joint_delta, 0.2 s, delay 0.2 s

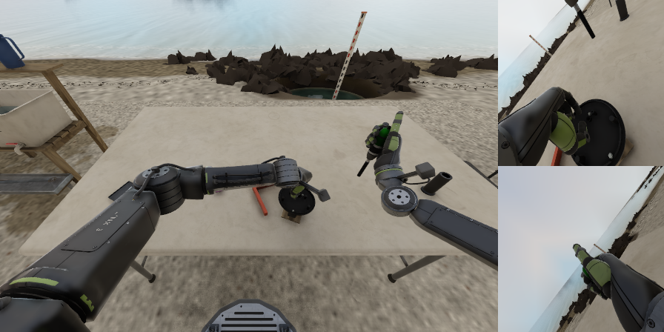R joints 27 72 -47 114 124 48 28, 553 -344 302, 81 55 20, 51 -84 22, 0, tips 68 94 80, 22 47 83, 6 36 71, -12 35 71, -28 43 74. L joints 71 -1 -89 81 41 -59 50, 484 -181 74, 5 -4 -100, -76 65 -7, 6, tips 17 -32 106, 18 -62 108, 7 -44 74, -10 -40 66, -21 -39 60. Torso joints 379. Base. Head 0 45. Camera 104 -3 590, 71 0 -71, 0 -100 0

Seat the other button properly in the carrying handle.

R498500499498497500501500t496502500i500499498m500502498r500501497l500500498 L520510491425758641108501t500500500i500500500m500500500r500500499l500500500 T503 B500500500
